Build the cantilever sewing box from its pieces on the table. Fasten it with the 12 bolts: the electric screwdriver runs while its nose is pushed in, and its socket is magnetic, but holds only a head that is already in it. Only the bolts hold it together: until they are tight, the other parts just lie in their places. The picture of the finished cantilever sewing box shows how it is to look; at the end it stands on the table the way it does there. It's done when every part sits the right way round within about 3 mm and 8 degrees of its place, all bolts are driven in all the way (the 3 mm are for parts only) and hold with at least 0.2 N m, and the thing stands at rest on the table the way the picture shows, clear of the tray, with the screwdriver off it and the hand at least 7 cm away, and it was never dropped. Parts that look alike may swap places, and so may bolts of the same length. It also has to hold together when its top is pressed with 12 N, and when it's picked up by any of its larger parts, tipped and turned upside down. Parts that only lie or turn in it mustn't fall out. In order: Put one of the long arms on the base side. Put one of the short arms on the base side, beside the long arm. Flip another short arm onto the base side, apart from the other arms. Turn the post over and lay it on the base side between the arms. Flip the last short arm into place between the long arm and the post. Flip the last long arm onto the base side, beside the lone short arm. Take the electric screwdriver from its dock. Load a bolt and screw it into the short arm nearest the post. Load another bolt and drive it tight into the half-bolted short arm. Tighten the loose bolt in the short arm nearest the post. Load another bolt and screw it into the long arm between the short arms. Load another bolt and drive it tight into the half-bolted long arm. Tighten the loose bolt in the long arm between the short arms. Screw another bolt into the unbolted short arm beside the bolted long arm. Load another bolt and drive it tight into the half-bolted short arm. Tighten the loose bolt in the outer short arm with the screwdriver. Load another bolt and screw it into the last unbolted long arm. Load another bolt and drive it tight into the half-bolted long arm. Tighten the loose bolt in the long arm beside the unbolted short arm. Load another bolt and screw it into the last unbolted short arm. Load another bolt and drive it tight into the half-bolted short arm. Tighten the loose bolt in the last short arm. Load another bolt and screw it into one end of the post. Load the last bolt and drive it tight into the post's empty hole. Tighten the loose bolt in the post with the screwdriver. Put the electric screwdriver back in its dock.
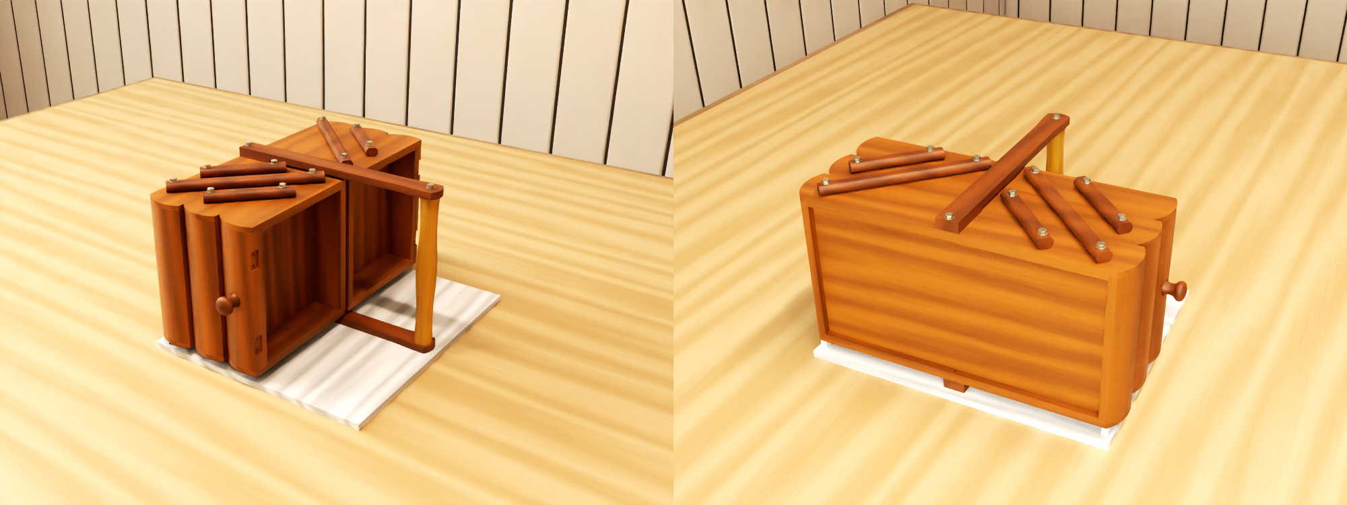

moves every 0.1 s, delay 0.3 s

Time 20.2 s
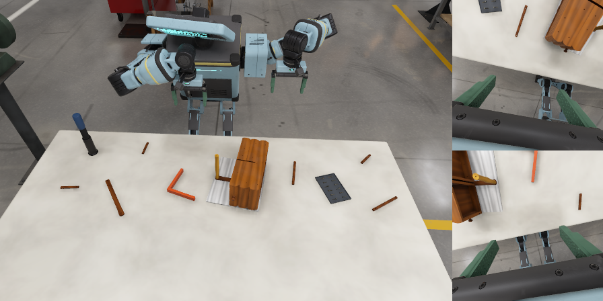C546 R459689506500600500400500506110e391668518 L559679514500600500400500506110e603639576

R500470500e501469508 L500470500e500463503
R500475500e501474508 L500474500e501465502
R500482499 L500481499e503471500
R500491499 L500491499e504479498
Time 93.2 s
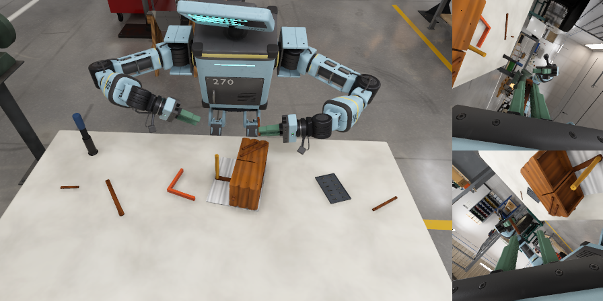C546 R473675460592539495469581550034e372665521 L522680453401514506485404476011e632673504

R530493494e524529484 L471488494e475515486
R520498497 L481494498
R509499499 L491497500500500501500
L498499500
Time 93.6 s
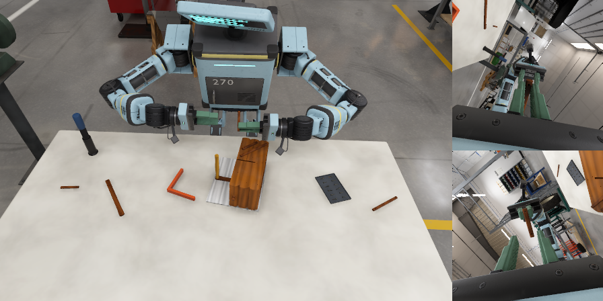C546 R490667455600502495500594535034e382682511 L504670449400502506496406467011e619683493

hold
hold
hold
hold
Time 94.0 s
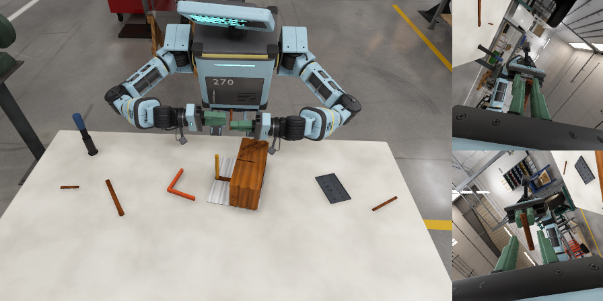C546 R495667454600501494501594534034e386685508 L499669448400500506498406466011e614685490

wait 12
R501500500500500500496
R505500500
R510500500500500500496
R512500500
R511500499500500500496
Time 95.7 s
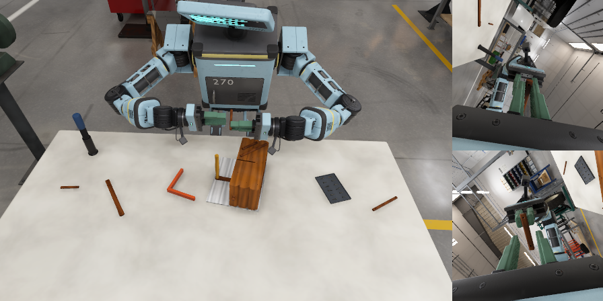C546 R496667454600501494501594534030e386685508 L499669448400500506498406466011e614685490

R507501499
R502501500
hold
R499500500500500500496
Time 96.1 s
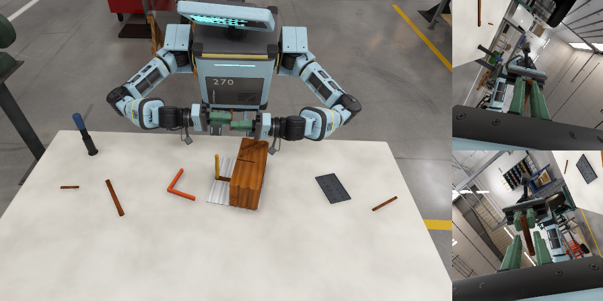C546 R501667454600500495501594534022e388685506 L499669448400500506498406466011e614685490

R500500500
R500500500500500500496
hold
R500500500500500500496
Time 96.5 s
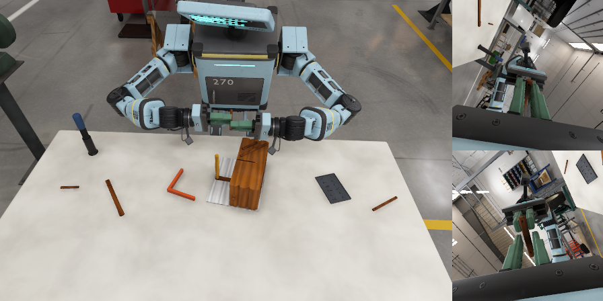C546 R500667454600501495501594534018e389685505 L499669448400500506498406466011e614685490

hold
R500500500500500500497
hold
hold
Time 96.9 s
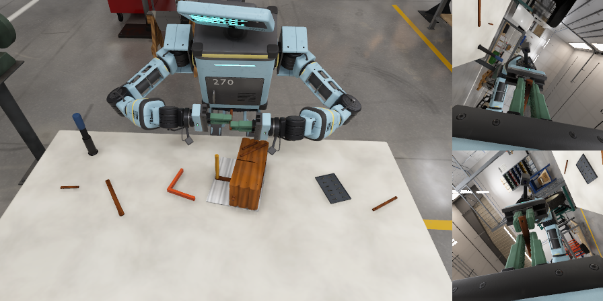C546 R501667454600501495501594534011e389685505 L499669448400500506498406466011e614685490

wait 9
L500500500500500500516
hold
hold
hold
hold
hold
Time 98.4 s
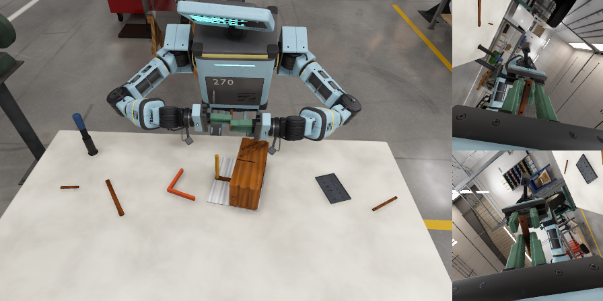C546 R501667454600501495501594534011e389685505 L499669448400500506498406466027e614685490

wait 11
R499500500 L501500500
R493502499 L509501500e504505505
R486506498499500501500 L518502501500500499500e509509510
R489517494496500508500 L529506503499500494500
R497529490492499516500 L537509507499500488500
R505534488488498522500 L544514510499500480500
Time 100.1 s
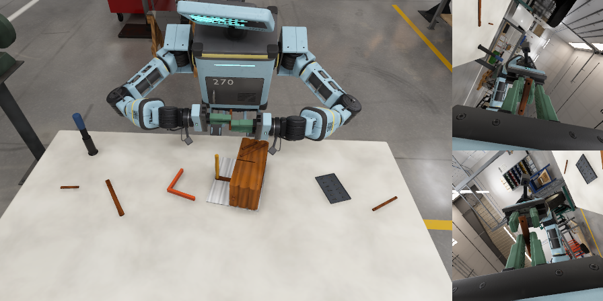C546 R499667454600501495501594534011e388686506 L501669448400500506498406466027e615686491

R509534489486496526500 L547519512499500473500
R510530490486495528500 L548520514498500469500
R509528490486494528500 L547520514498500467500
R508527491487492528500 L545519514499500466500e513467511
